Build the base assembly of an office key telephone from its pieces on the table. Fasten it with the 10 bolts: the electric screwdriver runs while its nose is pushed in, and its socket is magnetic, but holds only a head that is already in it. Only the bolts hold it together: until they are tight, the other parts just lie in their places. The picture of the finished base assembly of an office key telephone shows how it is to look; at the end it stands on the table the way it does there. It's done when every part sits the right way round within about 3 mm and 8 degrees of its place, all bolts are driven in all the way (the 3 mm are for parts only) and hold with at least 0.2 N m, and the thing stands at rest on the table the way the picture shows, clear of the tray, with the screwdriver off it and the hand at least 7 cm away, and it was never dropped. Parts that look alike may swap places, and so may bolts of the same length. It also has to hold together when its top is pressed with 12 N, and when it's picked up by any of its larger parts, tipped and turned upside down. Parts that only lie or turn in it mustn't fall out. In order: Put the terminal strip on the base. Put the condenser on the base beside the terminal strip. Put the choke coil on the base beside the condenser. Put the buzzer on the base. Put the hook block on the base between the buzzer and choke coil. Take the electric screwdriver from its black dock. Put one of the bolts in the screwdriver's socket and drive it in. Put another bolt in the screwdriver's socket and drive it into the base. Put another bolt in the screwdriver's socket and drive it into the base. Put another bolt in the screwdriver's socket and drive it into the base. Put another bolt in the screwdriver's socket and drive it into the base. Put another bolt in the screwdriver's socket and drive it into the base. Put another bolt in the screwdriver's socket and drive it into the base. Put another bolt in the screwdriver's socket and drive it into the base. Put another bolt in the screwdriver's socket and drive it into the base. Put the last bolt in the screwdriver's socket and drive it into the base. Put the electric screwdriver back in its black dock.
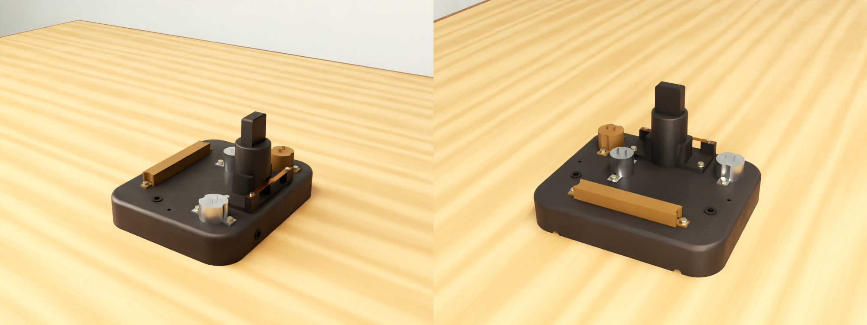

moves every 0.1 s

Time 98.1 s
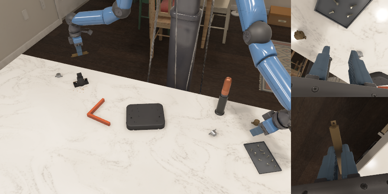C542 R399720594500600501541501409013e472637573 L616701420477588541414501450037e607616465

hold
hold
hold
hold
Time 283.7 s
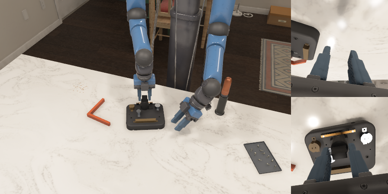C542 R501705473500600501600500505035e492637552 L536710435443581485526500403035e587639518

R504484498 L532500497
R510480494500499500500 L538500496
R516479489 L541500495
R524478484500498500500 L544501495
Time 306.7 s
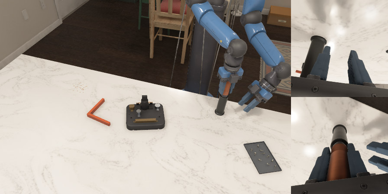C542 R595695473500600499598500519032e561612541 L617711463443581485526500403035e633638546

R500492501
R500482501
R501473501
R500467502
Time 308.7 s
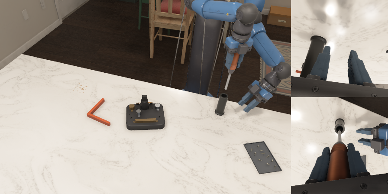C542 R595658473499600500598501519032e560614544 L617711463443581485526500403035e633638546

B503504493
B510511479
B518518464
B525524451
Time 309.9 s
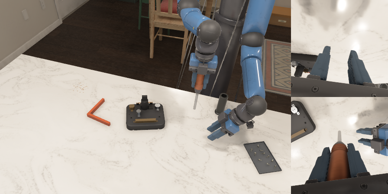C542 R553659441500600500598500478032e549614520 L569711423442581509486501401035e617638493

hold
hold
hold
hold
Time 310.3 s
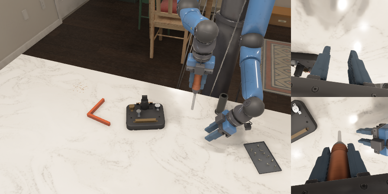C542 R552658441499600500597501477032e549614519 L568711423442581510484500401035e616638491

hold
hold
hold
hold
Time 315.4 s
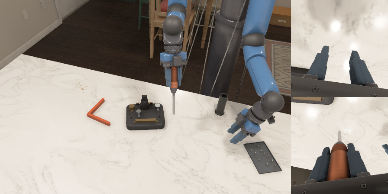C542 R528664450505591458594510533032e540633550 L594708417463593506497505400048e617638491

R467509511481479509500 L549495488501493486532
R477508506486485508500 L549495490500493486500
R487507501492491506500 L550496490499493485500
R494505499496496503500 L550497490499493486500
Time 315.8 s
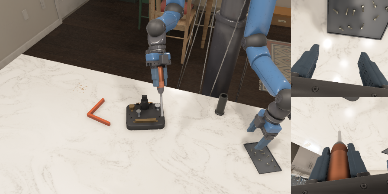C542 R518668453507581442581529550032e539636561 L613706412480598503507505400075e619638489

R498502499 L547496491499493487500
L541496493499494489500
L530496495499496492500
L519497497499498494500
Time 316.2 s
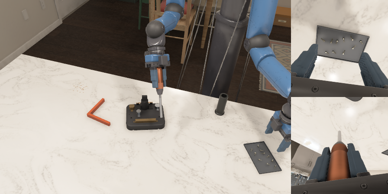C542 R517669452507580440580531551032e539636562 L633704409497600501518501402080e620638486

L509498499
L503499500500499499500
hold
hold
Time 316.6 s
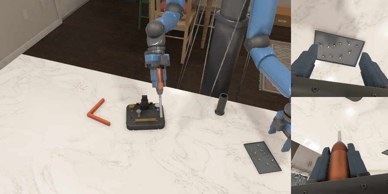C542 R517669452507580440580531551032e539636562 L635704408500600500519500402080e620638486

hold
hold
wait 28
L499503499500499500460
L496508498499498501460
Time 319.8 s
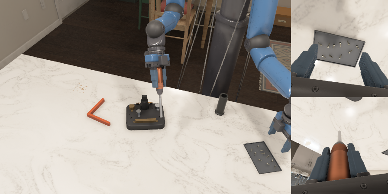C542 R517669452507580440580531551032e539636562 L635705408500600500520500402080e620638486

L492516496499495503460
L488525494499492505500
L487529493499492505500
L489529494498493504500
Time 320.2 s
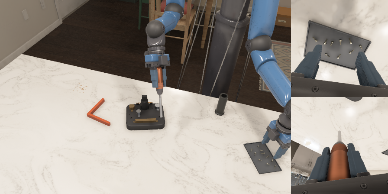C542 R517669452507580440580531551032e539636562 L630716405494600499530501405059e621637483

L492524496499495502460
L496515498499498501460
L499506500499499501468
L500502501
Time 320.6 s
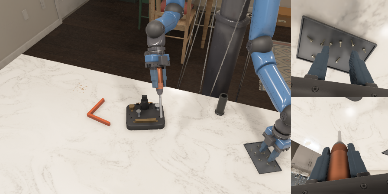C542 R517669452507580440580531551032e539636562 L628722405492600497534500406040e621637480

L500500501500500500500
hold
hold
hold
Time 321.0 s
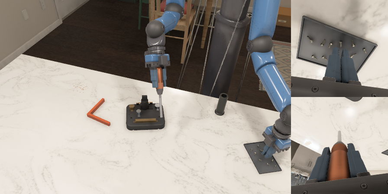C542 R517669452507580440580531551032e539636562 L628722405492600497534500406006e621637480

hold
hold
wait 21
L500501500500498500503
L501503499500493500500
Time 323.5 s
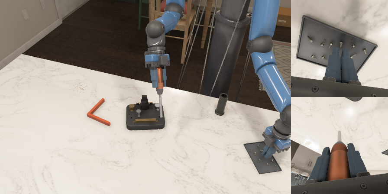C542 R517669452507580440580531551032e539636562 L628722405492600497535500406006e621637480

L501505498500488500500
L501505498500483500500
L500505499500484500500
L500505499500491500500
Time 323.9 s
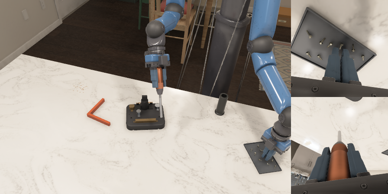C542 R517669452507580440580531551032e539636562 L628725404493600496555500417008e621636479

L501505500500496500500
L501504501
L500503501
L500502501
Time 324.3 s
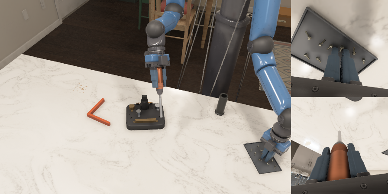C542 R517669452507580440580531551032e539636562 L628727404493600496557500418008e621636479

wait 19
L500501501500500500492
hold
hold
hold
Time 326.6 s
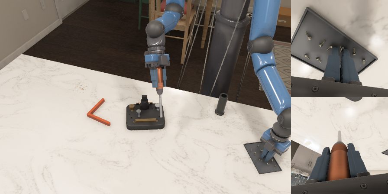C542 R517669452507580440580531551032e539636562 L628727404493600495557500418008e621636479

hold
hold
hold
hold
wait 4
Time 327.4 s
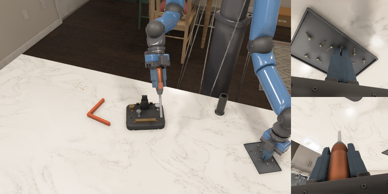C542 R517669452507580440580531551032e539636562 L628727404493600496557500418001e621636479

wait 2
L500500500
L500498500
L498495500
L491491501499495503500
L482489504499490507500
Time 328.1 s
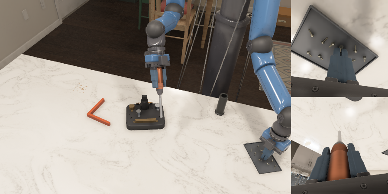C542 R517669452507580440580531551032e539636562 L627725404492600495559501419001e621637481

L469489508499483511500
L459489511499476516500
L451490513501472519500
L447491512503472521500
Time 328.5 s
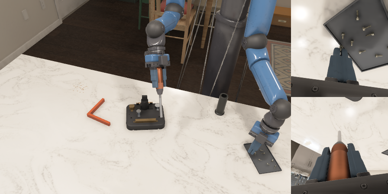C542 R517669452507580440580531551032e539636562 L610720409474596489581516443001e619638491

L446490511504472522500
L447489509505472523500
L448491510508473524500
L447493511510475525500
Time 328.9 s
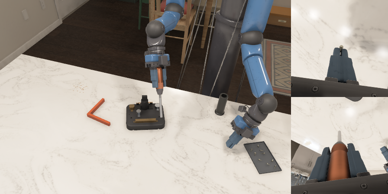C542 R517669452507580440580531551032e539636562 L586716414450585481586547482001e618639500

L447492510511476525500
L448490509512477525500
L449490510514478526500
L450489511515480526500
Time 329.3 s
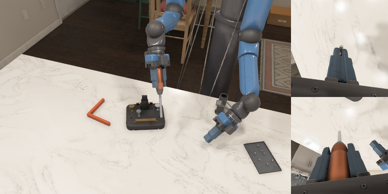C542 R517669452507580440580531551032e539636562 L566713418432569475567572517001e618639504

L449487511517482526500
L448487512518483527500
L448488512519485528500
L450489512519487528500
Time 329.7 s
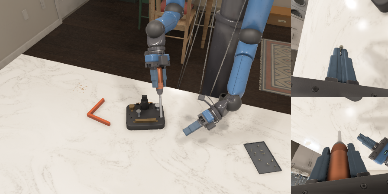C542 R517669452507580440580531551032e539636562 L541707424415543469521581555001e619639503

L453490512519490526500
L456491512518492523500
L466492509514495518500
L478495505510497512500
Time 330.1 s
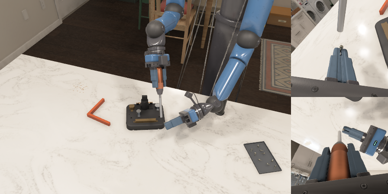C542 R517669452507580440580531551032e539636562 L522703429408522466488565575001e614639496

L489497502505498507500
L496499501
hold
hold
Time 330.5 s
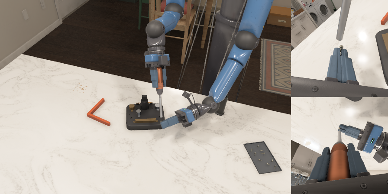C542 R517669452507580440580531551032e539636562 L519703429408518466483560578001e612639494

hold
hold
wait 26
R500501500
R499503500
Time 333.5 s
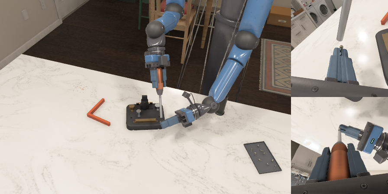C542 R517670452507580440580531551032e539636562 L519703429408518466483560578001e612639494

R499506499
R499508498
R499506498 L500499500
R500502498
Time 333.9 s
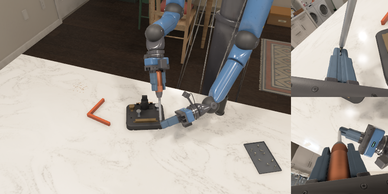C542 R516673451507580440580531551032e539636561 L519703429408518466483560578001e612639494

R501501499
R501501499
R501501500
R502501500
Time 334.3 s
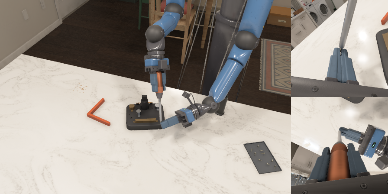C542 R517673451507580440580531551032e539636561 L519703429408518465483560578001e612639494

R501502500
R499502501
R498501501 L500498501500501501500
R498500499
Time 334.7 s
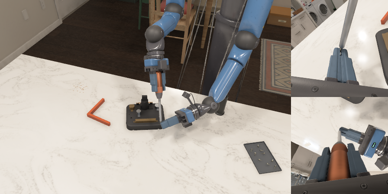C542 R516674451507579440580531551032e539636561 L519703429408518466483560578001e612639494

R499499498
R501499498
R501499499
R501499501
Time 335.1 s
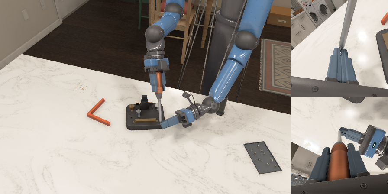C542 R516673451507580440580531551032e539636560 L519703429408518466483560578001e612639494

hold
hold
hold
hold
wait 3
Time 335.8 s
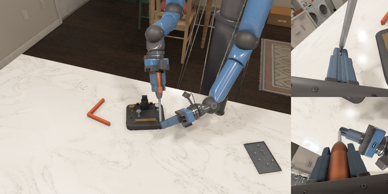C542 R516673451507580440580531551032e539636561 L519703429408518466483560578001e612639494

R500500500500502498500
R500500500501509493500
R500501500501515489500
R500501500501516488500
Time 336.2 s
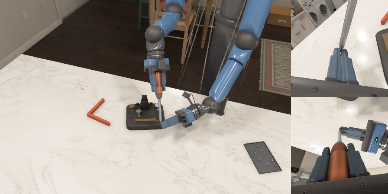C542 R516674451507579440590521538032e539636561 L519703429408518466483560578001e612639494

R500501500502516488500
R501501499502517488500
R501501500502517488500
R501500501502516488500
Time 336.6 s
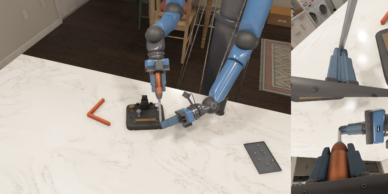C542 R516674451507579440599502514032e539636561 L519703429408518466483560578001e612639494

R501500501502516488500
R501499500502516488500
R501499500502516488500
R500499500502516488500
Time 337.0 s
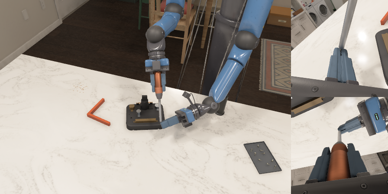C542 R517674451506580440598484489032e539636561 L519703429408518466483560578001e612639494

R500499500501516487500
R500499500501516487500
R501499500502516488500
R501499500502516488500
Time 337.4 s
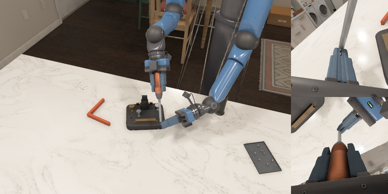C542 R517674451506580440589469468032e539636561 L519703429408518466483560578001e612639494

R501499500501514490500
R500500500500507494500
R500499500500502498500
R500499500
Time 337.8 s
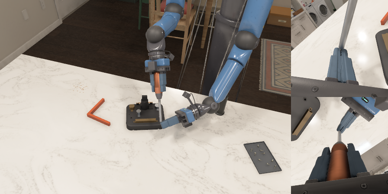C542 R517674451506580440581461456032e539636561 L519703429408518466483560578001e612639494

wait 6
L500500500500500500515
L500500500500500500509
hold
hold
hold
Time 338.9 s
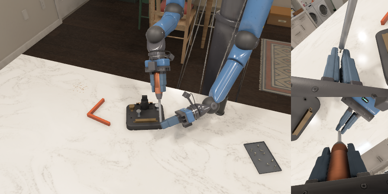C542 R517674451506580440581461457032e539636561 L519703429408518466483560578009e612639494

hold
R500499500
hold
hold
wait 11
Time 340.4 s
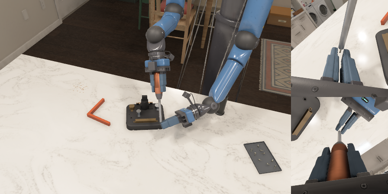C542 R517674451506580440581461457032e539636561 L519703429408518466483560578010e612638494

hold
hold
hold
hold
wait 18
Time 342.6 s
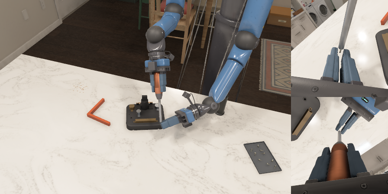C542 R517674451506580440581461457032e539636561 L519703429408518466483560578010e612638494

hold
hold
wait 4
R500498502 L501500500
R500496503 L502502499
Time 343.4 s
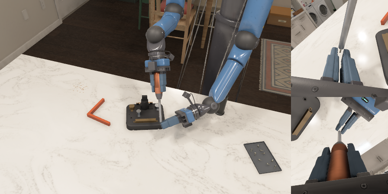C542 R517674451506580440581461457032e539636561 L519703429408518466483560578010e612638494

R497495506501500500500 L507504497498500497500
R493494509504500501500 L515506494495501493503
R487497514510500502500 L525508492491503488503
R480500519515500502500 L534509490487504482503
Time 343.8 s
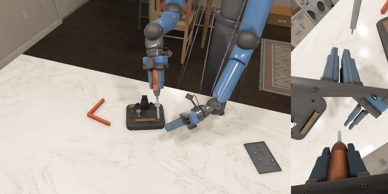C542 R513673455505584446582465454032e538636560 L526705426409524466491567573010e614639495

R473505523520500502500 L542509490484506477503
R466509525524500503500 L546507490483508474503
R465510524525500504500 L548507489482510473495
R468510523524500503500 L551508487483512473500
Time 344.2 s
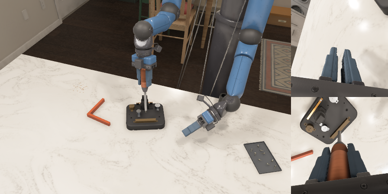C542 R500676465502597477583485446032e532632550 L545709422419548467527581552013e619639504

R475510520519500502500 L553508486484514472500
R483510513513500502500 L554508487485515472500
R491509508508500502500 L554508489486517472500
R498507503 L554508490487519472500
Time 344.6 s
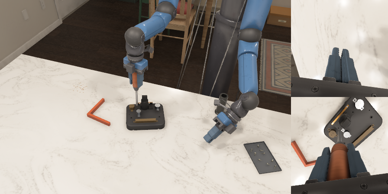C542 R492680471500600497583499444032e528629544 L566712416434568470563573527005e618639506

R501505501 L553508490489520473500
L552507491490521473500
L552506490492523473500
L552506489494524473500
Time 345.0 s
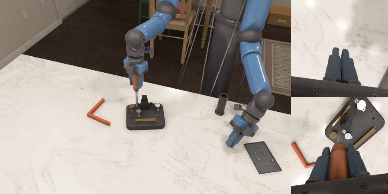C542 R492682471499600499583500444032e528629544 L589716412456586474590544493005e618639502

L550506489496524475500
L548505490498523477500
L540506492499519481500
L529508494500514486500
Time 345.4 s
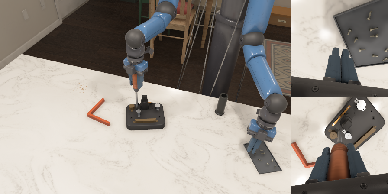C542 R492682471499600499583500444032e528629544 L613718407483596480590507457005e618639495

L516510497500509491500
L506509499500504496500
L501506500
hold
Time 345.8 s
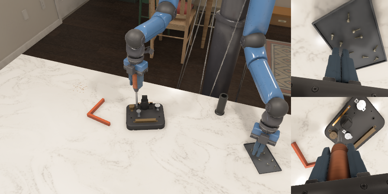C542 R492682471499600499583500444032e528629544 L617722406489598481586500450005e618639492

L500500500
hold
hold
hold
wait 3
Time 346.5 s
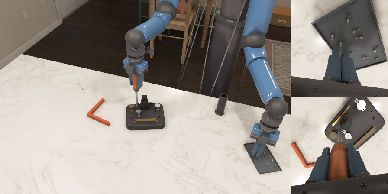C542 R492682471499600499583500444032e528629544 L617722406489598481586500450005e618639492

hold
hold
hold
hold
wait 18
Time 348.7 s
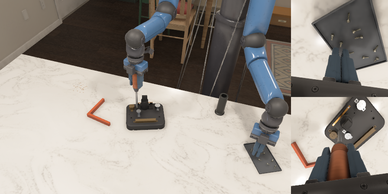C542 R492682471499600499583500444032e528629544 L617722406489598481586500450005e618639492

hold
hold
hold
hold
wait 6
